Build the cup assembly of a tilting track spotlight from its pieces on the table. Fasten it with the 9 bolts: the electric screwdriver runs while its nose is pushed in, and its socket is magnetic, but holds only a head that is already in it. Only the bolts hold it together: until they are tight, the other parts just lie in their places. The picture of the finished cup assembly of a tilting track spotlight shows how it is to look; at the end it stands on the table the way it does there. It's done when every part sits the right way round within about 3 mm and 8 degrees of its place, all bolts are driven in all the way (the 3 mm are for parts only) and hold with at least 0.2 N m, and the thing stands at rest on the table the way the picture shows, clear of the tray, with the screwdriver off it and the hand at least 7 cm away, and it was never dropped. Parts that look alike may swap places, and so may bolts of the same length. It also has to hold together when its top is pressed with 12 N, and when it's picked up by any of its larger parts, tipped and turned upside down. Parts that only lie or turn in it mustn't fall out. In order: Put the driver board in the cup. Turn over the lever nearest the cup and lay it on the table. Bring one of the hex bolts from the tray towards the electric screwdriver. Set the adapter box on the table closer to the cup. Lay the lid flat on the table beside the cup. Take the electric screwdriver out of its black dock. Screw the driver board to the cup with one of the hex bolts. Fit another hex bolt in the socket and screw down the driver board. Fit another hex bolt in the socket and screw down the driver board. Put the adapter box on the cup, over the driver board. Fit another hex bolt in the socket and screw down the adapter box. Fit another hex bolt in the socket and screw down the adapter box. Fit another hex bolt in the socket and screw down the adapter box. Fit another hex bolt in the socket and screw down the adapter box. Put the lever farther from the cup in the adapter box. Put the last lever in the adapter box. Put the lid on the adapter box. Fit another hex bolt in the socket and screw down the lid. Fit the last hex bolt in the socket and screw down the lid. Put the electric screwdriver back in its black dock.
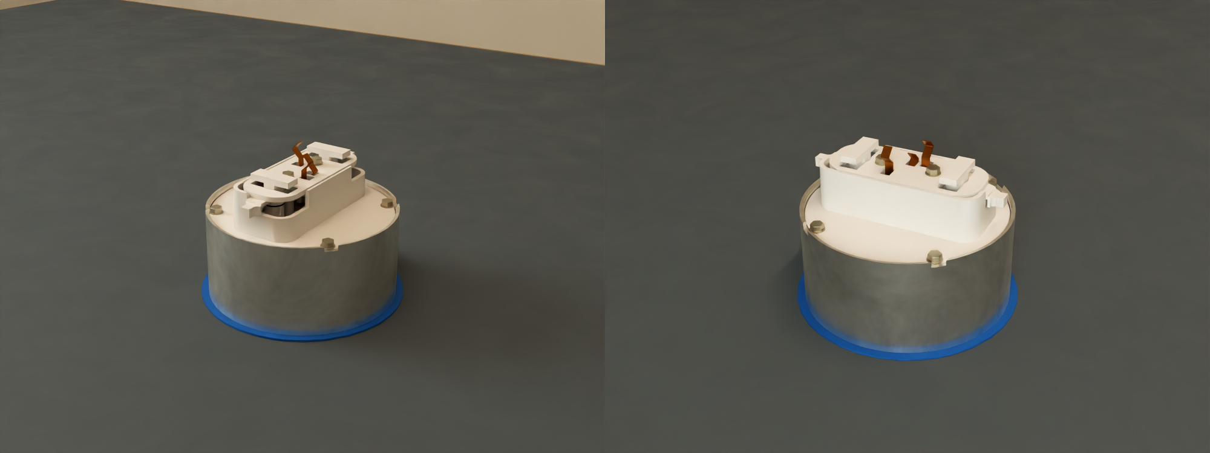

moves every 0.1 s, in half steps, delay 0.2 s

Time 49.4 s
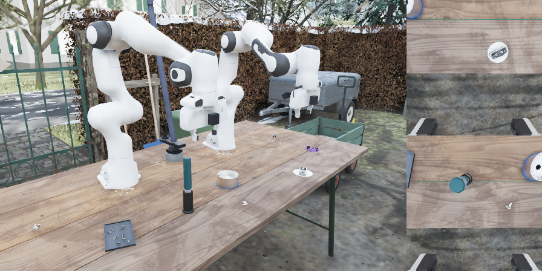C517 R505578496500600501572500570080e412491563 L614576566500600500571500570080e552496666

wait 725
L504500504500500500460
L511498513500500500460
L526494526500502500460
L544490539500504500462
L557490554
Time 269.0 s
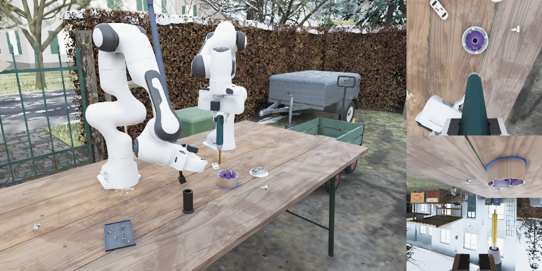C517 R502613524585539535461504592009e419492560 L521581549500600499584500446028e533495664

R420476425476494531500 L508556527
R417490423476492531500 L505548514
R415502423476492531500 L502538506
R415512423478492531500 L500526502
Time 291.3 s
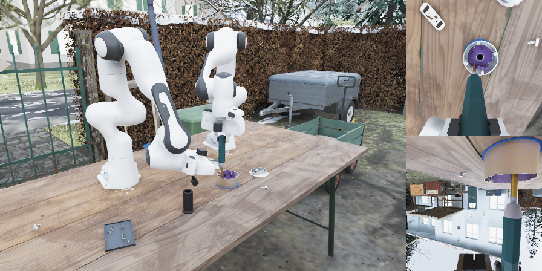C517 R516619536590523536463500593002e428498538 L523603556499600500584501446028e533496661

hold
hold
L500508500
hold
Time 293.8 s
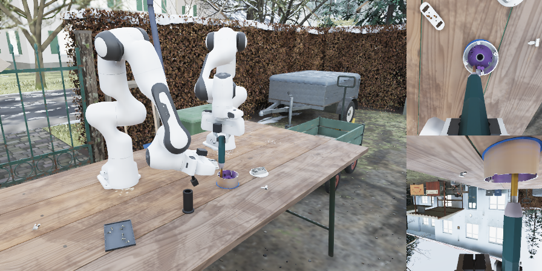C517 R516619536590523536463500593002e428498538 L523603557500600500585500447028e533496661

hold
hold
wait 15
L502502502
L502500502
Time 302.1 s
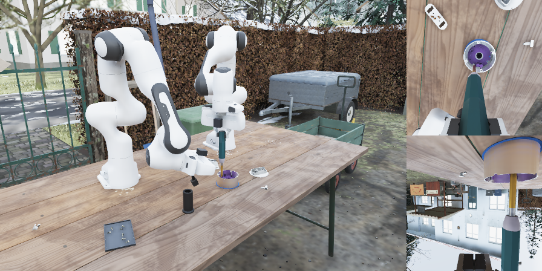C517 R516619536590523536463500593002e428498538 L524595556500600500586500448028e534495665

L491408485500512500500
L489402477500514500500
L488406467500516500500
L481422455498514500500
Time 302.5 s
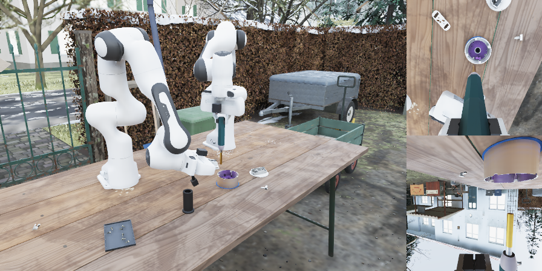C517 R516619536590523536463500593002e428498538 L522576553500600500581500442028e534494669

L473444446498510500500
L469470442500506500500
L471488444e483522447
L481502455
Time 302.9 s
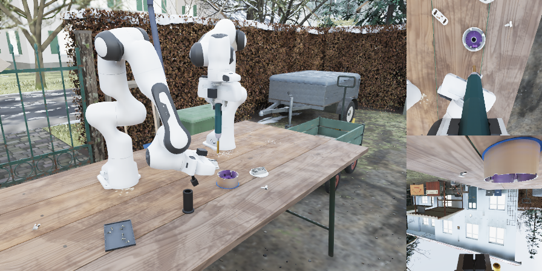C517 R516619536590524536463500593002e428498538 L517563542500600499576499435028e533496661

L488502469
L497502486
hold
L500498500
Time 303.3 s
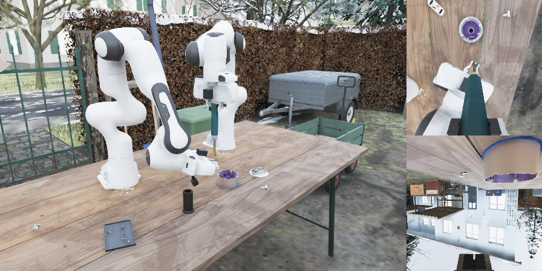C517 R516619536590523536463500593002e428498538 L514564535500600499576500435028e530500654

hold
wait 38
L504500500500504500500
L506502502500508500500
L510508503500512500500
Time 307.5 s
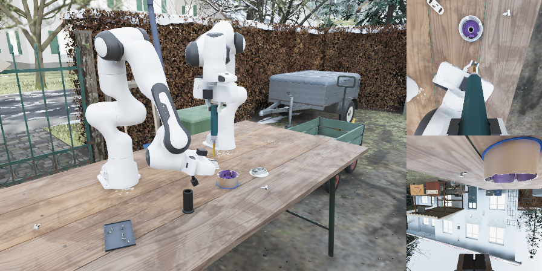C517 R516619536590523536463500593002e428498538 L514564535500600499575499434028e530499654

L510510501500516500500
L508510500500512500500
L502508502500506500500
L500506502
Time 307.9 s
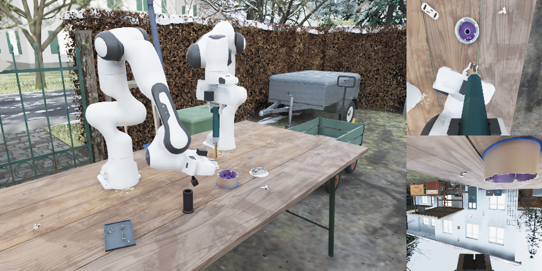C517 R516619536590523536463500593002e428498538 L516566536500600499569500427028e531499655

L502502502
L502502502
L500502500
L500504500
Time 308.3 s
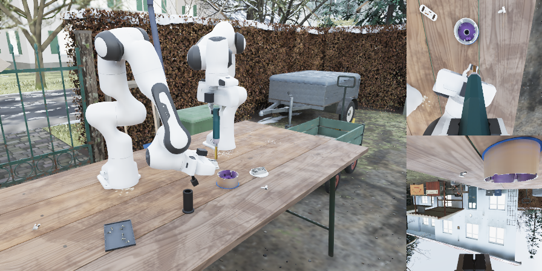C517 R516619536590523536463500593002e428498538 L516568536500600499568499427028e531499655

L500502500
L500500500
L500500500
hold
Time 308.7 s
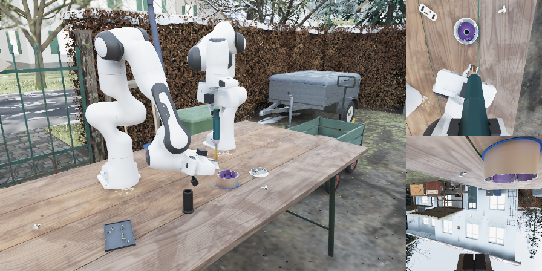C517 R516619536590523536463500593002e428498538 L516568536500600499568500427028e531499655

hold
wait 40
R500500500500500500514
R500500500500500500508
hold
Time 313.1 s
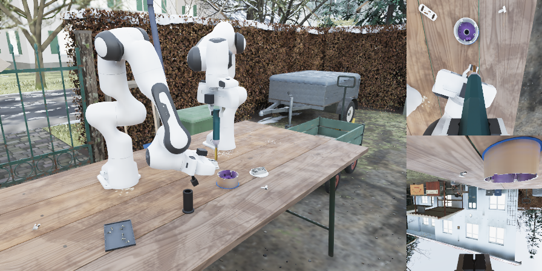C517 R516619536590523536463500593002e428498538 L516569536500600499568500427028e531499655

hold
hold
L500496500
R498500498 L500494502
R492498496 L502494506
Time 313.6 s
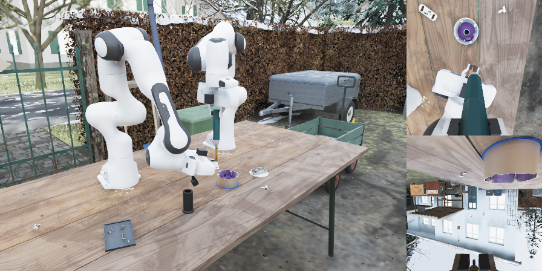C517 R516619536590523536463500593009e428498538 L516568536500600499568499427028e531499655

R485496489504502504500 L507498514
R476494474509504511500 L514508529
R471492458517508519500 L521520545
R465490444526512528500 L528532560
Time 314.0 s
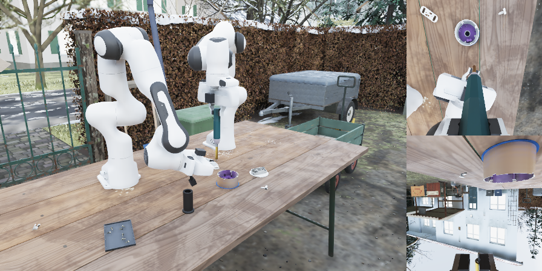C517 R513618533590525536464496593009e426497540 L518569540500600499568499427028e532498658

R464490436534516536500 L534542570
R464492430539522544500 L536548574
R466494426541526549500 L536552574
R467498424541530549500 L534552572
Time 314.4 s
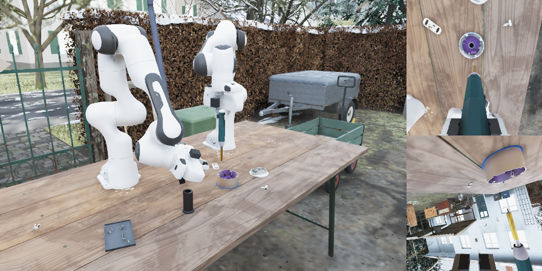C517 R505617520585540534480465591009e423494548 L524578554500600498568499427028e534494670

R463500422539534548500 L530552564
R458502425537536548500 L521550547
R454506429535540546500 L514548529
R452510433533542546500 L505544514
